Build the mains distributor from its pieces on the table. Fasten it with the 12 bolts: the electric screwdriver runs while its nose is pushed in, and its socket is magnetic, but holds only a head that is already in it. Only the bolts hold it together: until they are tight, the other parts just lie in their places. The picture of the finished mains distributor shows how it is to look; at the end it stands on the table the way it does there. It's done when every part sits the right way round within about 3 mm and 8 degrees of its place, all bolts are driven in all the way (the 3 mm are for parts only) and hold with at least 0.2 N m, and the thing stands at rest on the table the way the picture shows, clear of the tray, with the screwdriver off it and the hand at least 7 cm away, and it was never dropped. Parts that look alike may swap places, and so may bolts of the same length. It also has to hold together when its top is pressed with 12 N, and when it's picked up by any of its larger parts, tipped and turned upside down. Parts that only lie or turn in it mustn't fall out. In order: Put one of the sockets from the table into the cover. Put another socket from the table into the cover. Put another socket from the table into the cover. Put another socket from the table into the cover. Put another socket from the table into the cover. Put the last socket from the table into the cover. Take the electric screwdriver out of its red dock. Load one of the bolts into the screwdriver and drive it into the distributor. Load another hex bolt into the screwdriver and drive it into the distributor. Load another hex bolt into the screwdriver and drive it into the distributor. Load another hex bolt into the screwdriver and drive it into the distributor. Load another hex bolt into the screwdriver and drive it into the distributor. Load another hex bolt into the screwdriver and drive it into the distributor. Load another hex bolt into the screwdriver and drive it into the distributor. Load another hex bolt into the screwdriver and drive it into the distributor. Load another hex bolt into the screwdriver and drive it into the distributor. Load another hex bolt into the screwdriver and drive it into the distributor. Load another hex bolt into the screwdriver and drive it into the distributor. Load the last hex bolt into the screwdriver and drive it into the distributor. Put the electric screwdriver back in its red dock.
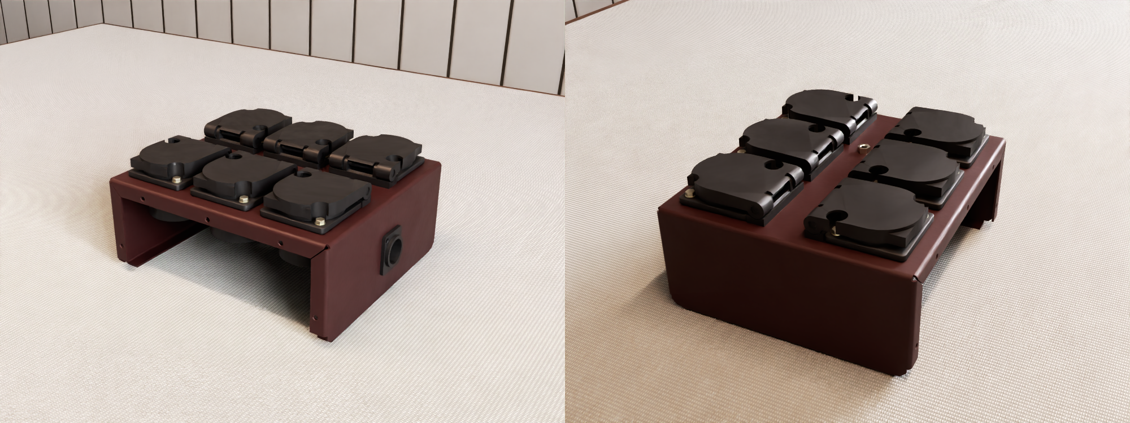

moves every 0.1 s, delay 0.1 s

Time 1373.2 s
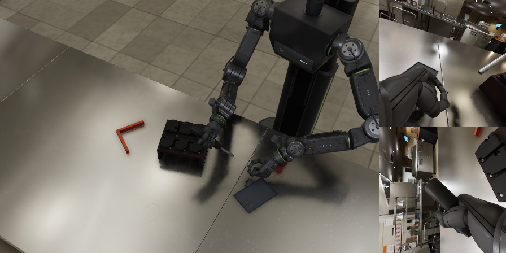C550 R514773465500469405425563480000t530555585i517530559m505529559r493525556l482525553e550791581 L558816470427556539533479592000t515467590i516456591m506463557r492465550l482466546e670767479

hold
hold
hold
hold
hold
Rl499510485
hold
hold
hold
hold
hold
hold
Rt498503497
hold
hold
Ri501508488
hold
Rt498503499
hold
hold
hold
Rr499512489
Rt499503499
hold
Rr499512488
hold
hold
hold
Rt499504497
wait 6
Rr498511487
hold
Rt498504498
hold
hold
Ri501507487
R500499502502501500500e497495500 L495494503500499501500
R499500502504503499500e495493499 L487489504501499503500
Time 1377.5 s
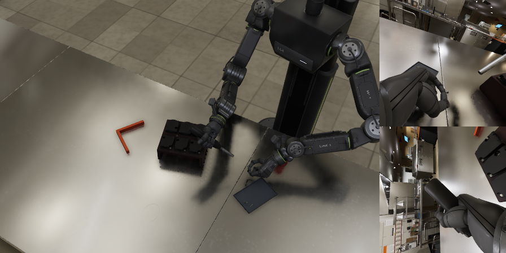C550 R514773465500469405425563480000t530555585i516530559m505529559r492525556l482525553e550791581 L558816470427556539533479592000t515467590i516456591m506463557r492465550l482466546e670768479

R498500501508506499500e493491496 L479482506501498504500
R497502501510508498500e492489493 L474478507502498505500
R496502500512510498500e490487490 L475477507
R496502500512510498500 L479480506501499503500
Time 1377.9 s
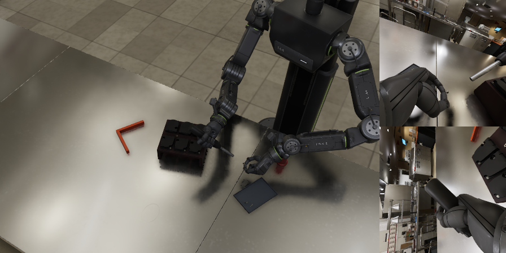C550 R513774465495476403425565488000t530555585i516530559m505529559r492525556l482525553e549789580 L552812471424553538532479592000t515467590i516456591m506463557r492465550l482466546e666768480

R497502501511509498500e495488489 L487487504
R498501501508506498500r499512488 L493492503
R499499501505504499500 L497496502
hold
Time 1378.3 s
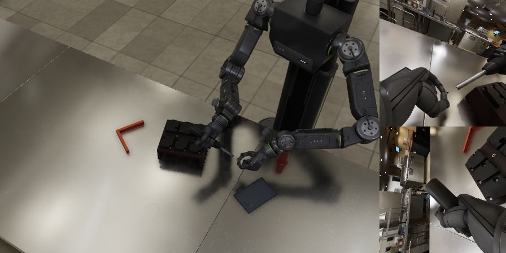C550 R511775465484488402426567504000t530555585i516530559m505529559r492525556l482525553e547785577 L546807472422550538532479592000t515467590i516456591m506463557r492465550l482466546e662769479

hold
R500499501
hold
hold
Rt499503498i502507488 L500499501
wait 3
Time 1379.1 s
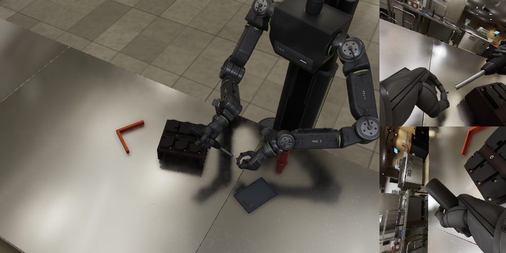C550 R511776465482490402426567506000t530555585i517530559m505529559r492525556l482525553e547785576 L546807472422550538532479592000t515467590i516456591m506463557r492465550l482466546e662769479

hold
hold
hold
hold
hold
Rt498504498
Rl500510485
hold
Ri501507487
hold
hold
Rl499510485
Rr499512487
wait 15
Rm499509489
hold
hold
hold
hold
hold
hold
hold
Rm500509490
hold
hold
hold
hold
Rr498512488
hold
hold
Rm500509489
hold
Rl499510485
hold
hold
hold
hold
hold
Ri501508488
Rr499512487
L500499502
L497497503
L494495503
L493494503
Rm501509490 L494494502
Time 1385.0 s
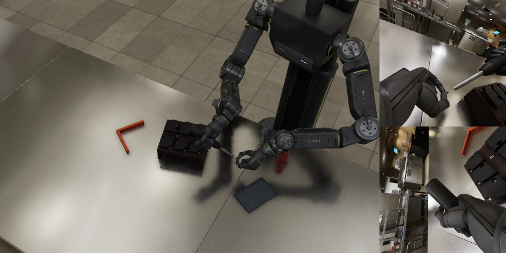C550 R511776465482490402426567506000t530555585i516530559m505529559r492525556l482525553e547785576 L545806472422550538532479592000t515467590i516456591m506463557r492465550l482466546e661769479

hold
L498496502
L499497502
Rm500509490 L499497503
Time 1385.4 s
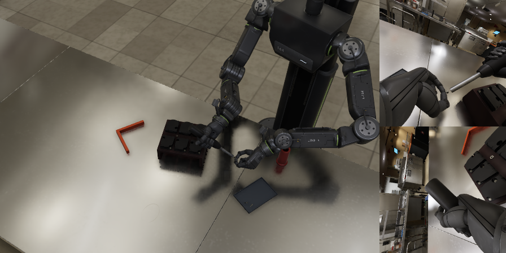C550 R511776465482490402426567506000t530555585i516530559m505529559r492525556l482525553e547785576 L544805472422550538532479592000t515467590i516456591m506463557r492465550l482466546e660768479

Lt499498499
Rm499509490
Rt499503498
Lt500499499
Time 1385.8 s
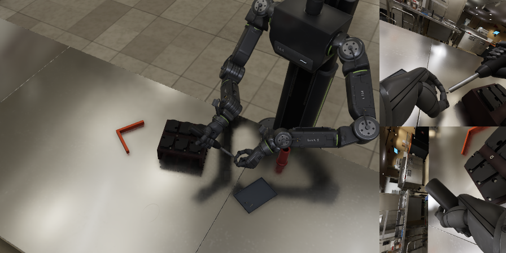C550 R511776465482490402426567506000t530555585i516530559m505529559r492525556l482525553e547785576 L543804473422550538532479592000t514466590i516456591m506463557r492465550l482466546e660768479

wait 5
Rm500509489
Ri501507487
hold
Lt501499500
hold
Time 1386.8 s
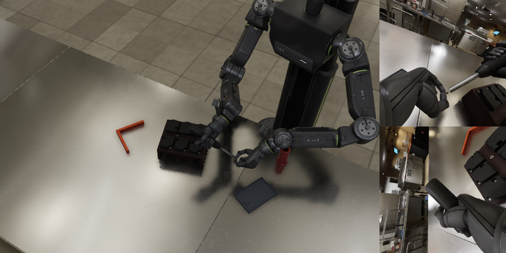C550 R511776465482490402426567506000t530555585i516530559m505529559r492525556l482525553e547785576 L543804473422550538532479592000t514467589i516456591m506463557r492465550l482466546e660768479

hold
hold
Rr499512488
hold
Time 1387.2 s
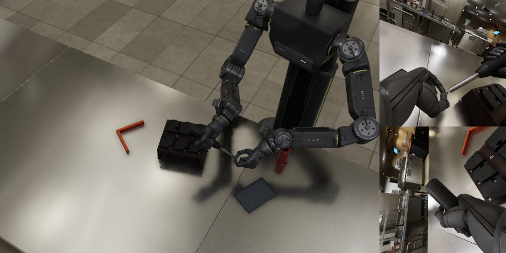C550 R511776465482490402426567506000t530555585i516530559m505529559r492525556l482525553e547785576 L543804473422550538532479592000t515467590i516456591m506463557r492465550l482466546e660768479

Ri502507488
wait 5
Rt498504498
hold
hold
hold
Ri501507488
hold
hold
L500499501
L499498501
hold
L499498502
L499498502
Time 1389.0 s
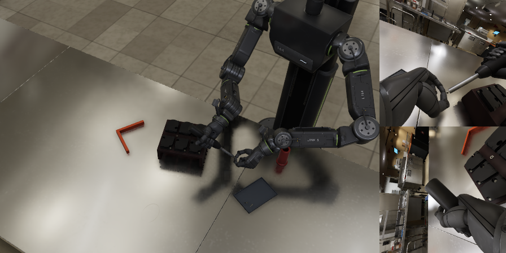C550 R511776465482490402426567506000t530555586i517530559m505529559r493525556l482525553e547785576 L543804473422550538532479592000t515467590i516456591m506463557r492465550l482466546e659768479

hold
L499498502
L499498501
Rm500509490 L499498501
hold
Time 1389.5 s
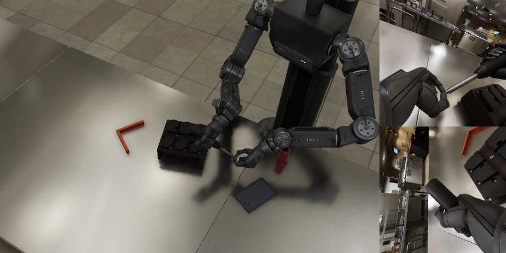C550 R511776465482490402426567506000t530555586i517530559m505529559r493525556l482525553e547785576 L543804473422550538532479592000t515467590i516456591m506463557r492465550l482466546e659768479

hold
hold
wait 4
Rr498511487
hold
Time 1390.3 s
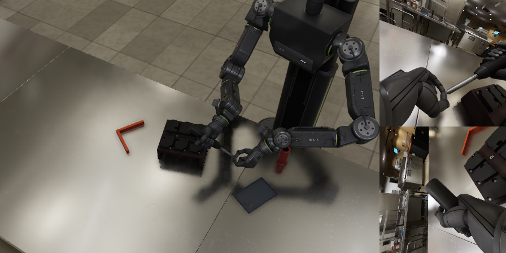C550 R511776465482490402426567506000t530555586i517530559m505529559r493525556l482525553e547785576 L542804473422550538532479592000t515467590i516456591m506463557r492465550l482466546e659768479

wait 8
Ri501507487
Rr499512488
Rm499509489
hold
hold
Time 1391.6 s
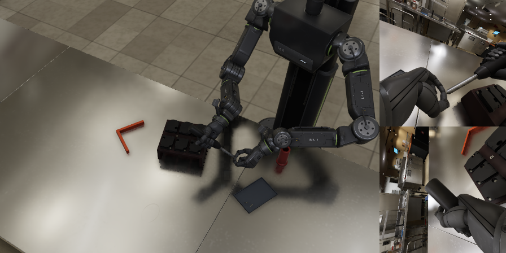C550 R511776465482490402426567506000t530555586i516530559m505529559r492525556l482525553e547785576 L542804473422550538532479592000t515467590i516456591m506463557r492465550l482466546e659768479

hold
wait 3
L500498502
hold
Rm500509490 L499498502
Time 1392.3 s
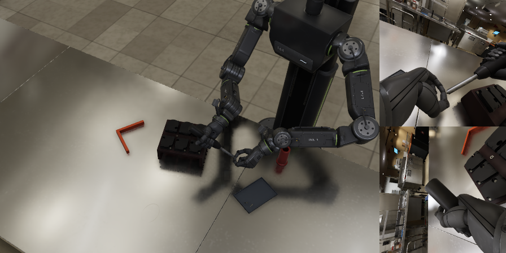C550 R511776465482490402426567506000t530555586i516530559m504529559r492525556l482525553e547785576 L542804473422550538532479592000t515467590i516456591m506463557r492465550l482466546e659768479

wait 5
Rm500509489
hold
Rr499512487
hold
hold
Rt498503498
hold
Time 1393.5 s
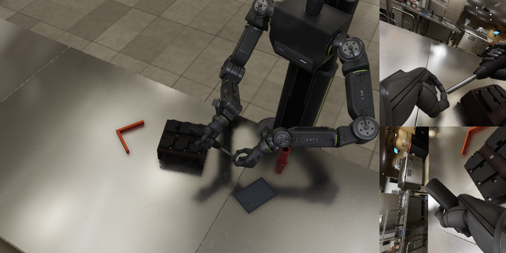C550 R511776465482490402426567506000t530555585i516530559m505529559r493525556l482525553e547785576 L542803473422550538532479592000t515467590i516456591m506463557r492465550l482466546e659768479

hold
hold
hold
hold
Ri501507488
hold
hold
hold
hold
Rm501509490
hold
Rr499512488
Rl500510485
Rm500509490
hold
Rt499504498m499509490
Rl499510485
hold
hold
hold
hold
hold
Rm500509489
hold
hold
Rt498504498
hold
Ri502507488r498511487
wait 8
Ri501507488
Rr499512488
hold
hold
hold
hold
hold
hold
hold
Rt499504497
hold
hold
Rl499510486
hold
hold
hold
hold
Rt498503498
hold
hold
hold
Rl499509485
hold
L500500502
Lt500499500i500501500
Lt500501500i500499500
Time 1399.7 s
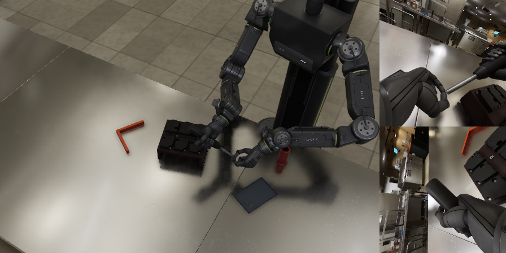C550 R511776465482490402426567506000t530555585i517530559m505529559r492525556l482525553e547785576 L542803473422550538532479592000t515467590i516456591m506463557r492465550l482466546e658768479

hold
L500499501t500503500i500498500
Rt498503499 Lt500504500i499495500m500500501r500500501l500500501
Li499495500m500501503r500501502l500501502
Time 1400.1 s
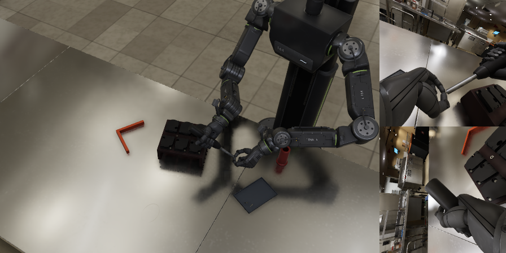C550 R511776465482490402426567506000t530555585i517530559m505529559r492525556l482525553e547785576 L542804473422550538532479592000t515468590i516455591m506463557r492465550l482466546e658768479

Lr500502503l501501502
Lm500501503l501501502
L502500502m500500502r500500502l500501502
R500498502 Lr500500502
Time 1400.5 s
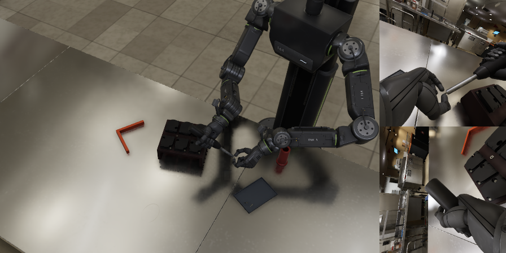C550 R511776465482490402426567506000t530555586i517530559m505529559r492525556l482525553e547785576 L542804473422550538532479592001t515471590i515450591m506464560r492467553l482467548e658768479

R495492503 L503500501m500499501l500500501
R491484504t499504498m499509490 L502500501l500500501
R490473508501499503500e485491502
R493467513501498507500 Le497497498
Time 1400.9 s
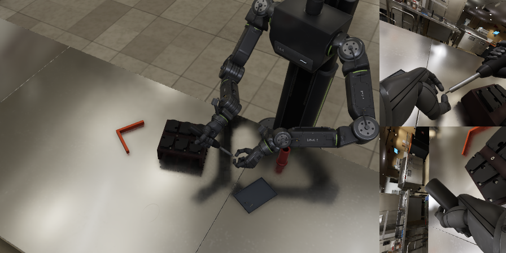C550 R510774465482490402426567506000t530555586i517530559m504529559r492525556l482525553e546784576 L543804473422550538532479592002t515471590i515450592m506464562r492467555l482468549e659768479

R494471520501496513500 L500499502501498499500
R495480526501494518500l500510484 L500498502504497499500
R494489530501493521500m500509490 L500499501507495499500
R494493532500493523500 L500499501509494500500
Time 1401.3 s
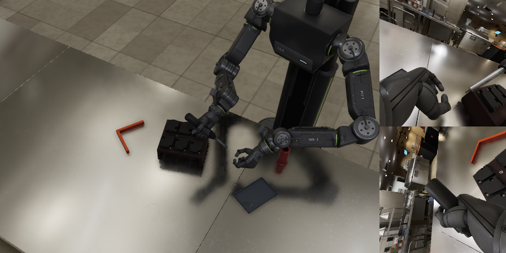C550 R508765470487489401418557504000t530555586i517530559m504529559r492525556l482525553e540783581 L543804473422550538530478593002t515471590i515450592m506463562r492467555l482468550e659768478

R494493532500493523500 L500499501508493500500
R494494531500493524500t498504497e493512535 L501499501507494500500
R495493531501493524500e499514532
R495493531501493524500r499512487e503515531 L501499502
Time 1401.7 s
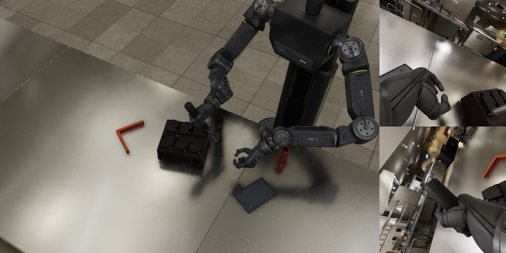C550 R506763480498488401406534497000t530555586i517530559m504529559r492525556l482525553e535787593 L542804473420547537524469592002t515471590i515450592m506463562r492467555l482468550e658768479

R495493531501493524500m500509489
R494493531500493523500
R493494529500493522500 L500499501
R494496527500494520500l499510485
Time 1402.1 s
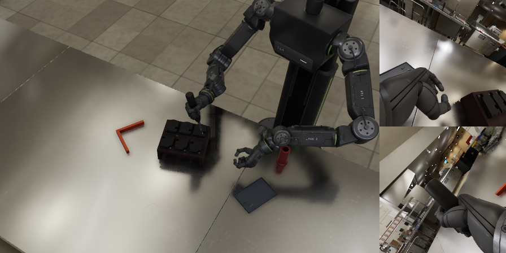C550 R504761490509490401401507490000t530555585i517530559m504529559r493525556l482525553e534791605 L543804473419546537523467592002t515471590i515450592m506463562r492467555l482468550e658768479

R495502519501496515500m501509490
R498509512500497509500
R499511505
hold
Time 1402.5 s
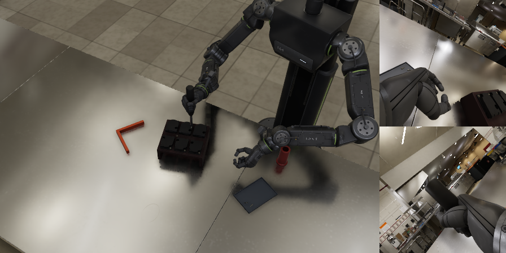C550 R502761497517493402402488484000t530555585i517530559m505529559r493525556l482525553e531790613 L542804473419546537523467592002t515471590i515450592m506463562r492467555l482468550e658768479

R500504500
Rm500509490
hold
Rm499509490
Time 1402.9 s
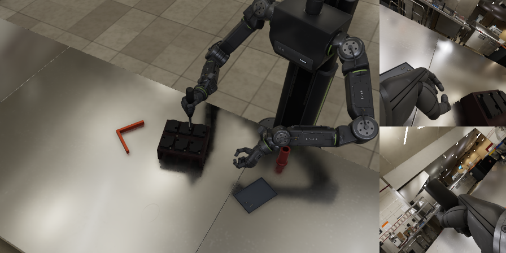C550 R502764497517492402402487484000t530555585i517530559m505529559r493525556l482525553e533792614 L542804473419546537523467592002t515471590i515450592m506463562r492467555l482468550e658768479

hold
Rt499503499
R501499501501500501500
hold
hold
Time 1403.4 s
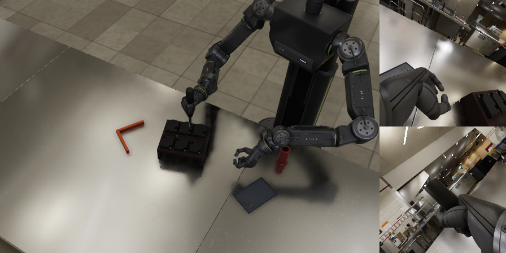C550 R502764497517493402402487484000t530555586i517530559m504529559r493525556l482525553e533792614 L542804473419546537523467592002t515471590i515450592m506463562r492467555l482468550e658768479

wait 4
Rt498504497r498512488
hold
hold
Rm500509489
hold
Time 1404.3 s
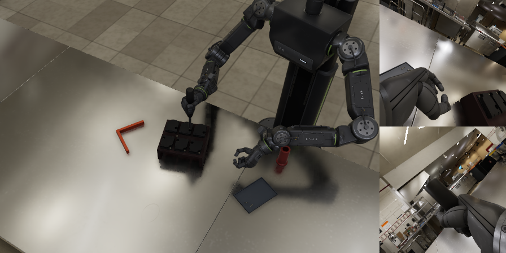C550 R502764497517493402402487484000t530555585i517530559m504529559r492525556l482525553e533792614 L542804473419546537523467592002t515471590i515450592m506463562r492467555l482468550e658768479

hold
hold
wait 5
Rm501509490
Rt498503499
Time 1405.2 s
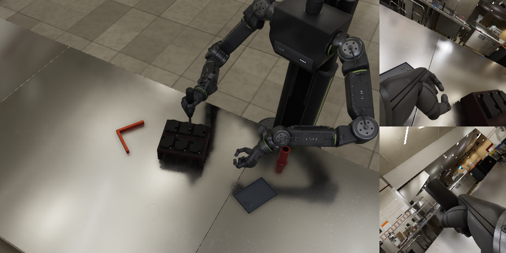C550 R502764497517493402402487484000t530555585i517530559m505529559r492525556l482525553e533792614 L542804473419546537523467592002t515471590i515450592m506463562r492467555l482468550e658768479

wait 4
Rt499503498m499509490
hold
Rr499512488
hold
hold
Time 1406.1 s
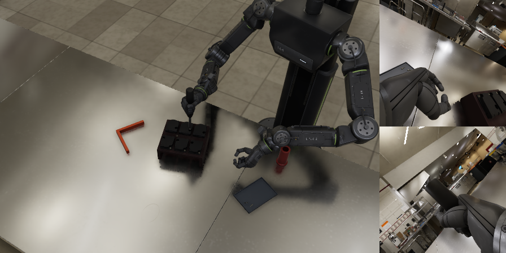C550 R502764497517493402402487484000t530555586i517530559m504529559r492525556l482525553e533792614 L542804473419546537523467592002t515471590i515450592m506463562r492467555l482468550e658768479

hold
hold
hold
Rt498504498
Rm500509489
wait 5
Rt499504497
hold
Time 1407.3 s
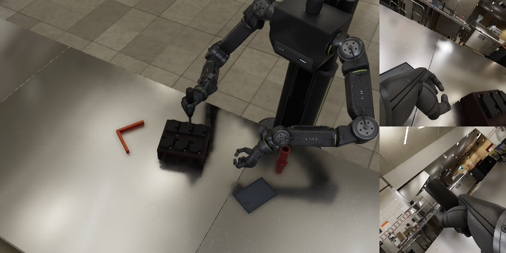C550 R502764497517493402402487484000t530555586i517530559m504529559r493525556l482525553e533792614 L542804473419546537523467592002t515471590i515450592m506463562r492467555l482468550e658768479

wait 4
Rt498503498
hold
hold
Rm501509490
R501500501
R501504501
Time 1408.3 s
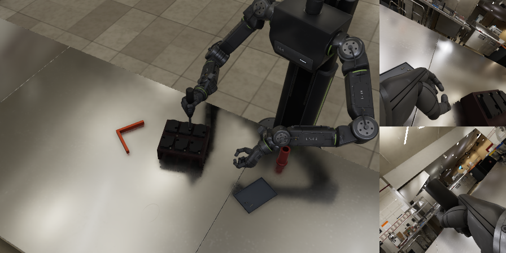C550 R502764497517493402402487484000t530555585i517530559m505529559r493525556l482525553e533792614 L542804473419546537523467592002t515471590i515450592m506463562r492467555l482468550e658768479

R501507501
R501509501
R501508501m500509490
R501506501
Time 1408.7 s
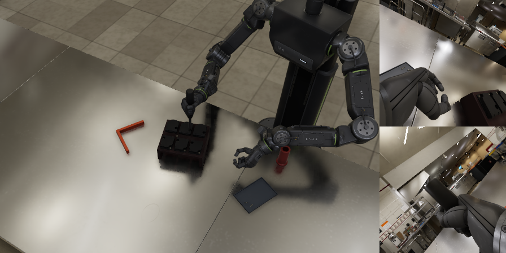C550 R502766497517493402402487484000t530555585i517530559m505529559r493525556l482525553e534793614 L542804473419546537523467592002t515471590i515450592m506463562r492467555l482468550e658768479

R501503501r499511487
R501502501m499509490
hold
R501501501t498503499
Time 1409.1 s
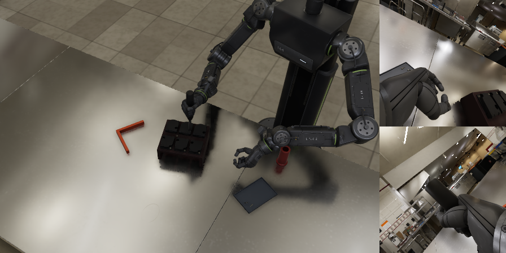C550 R502768497517493402402487484000t530555585i517530559m505529559r493525556l482525553e536794614 L542804473419546537523467592002t515471590i515450592m506463562r492467555l482468550e658768479

hold
R501500501
hold
Rt499503498
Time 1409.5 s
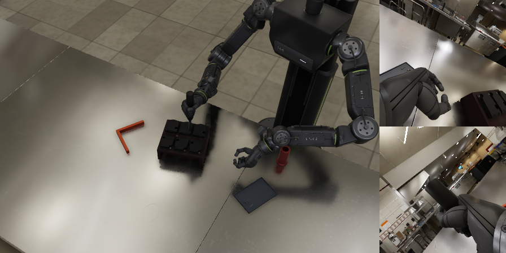C550 R502769497517493402402487484000t530555586i517530559m504529559r493525555l482525553e536794614 L542804473419546537523467592002t515471590i515450592m506463562r492467555l482468550e658768479

R501499501r498512488
hold
hold
Rm500509489
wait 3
R501499501
R501500501
R501501501
R501502501
R501502501r499512488
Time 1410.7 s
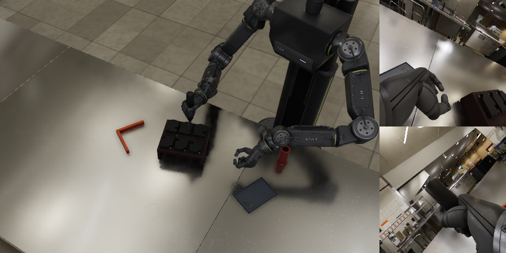C550 R502769497518493402402487483000t530555585i517530559m504529559r492525556l482525553e536795614 L542804473419546537523467592002t515471590i515450592m506463562r492467555l482468550e658768479

R501503501
R501503501
R501503501l499510486
R500504500t498504498
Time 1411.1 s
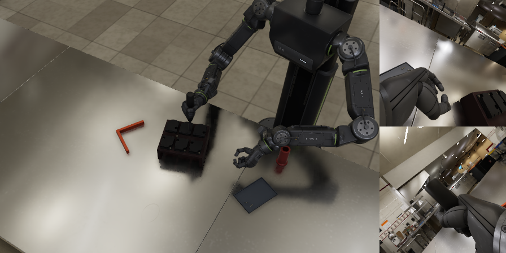C550 R503770497518493402402486483000t530555585i517530559m504529559r493525556l482525553e537795614 L543804473419546537523467592002t515471590i515450592m506463562r492467555l482468550e658768479

hold
hold
Rm501509490
R500503501
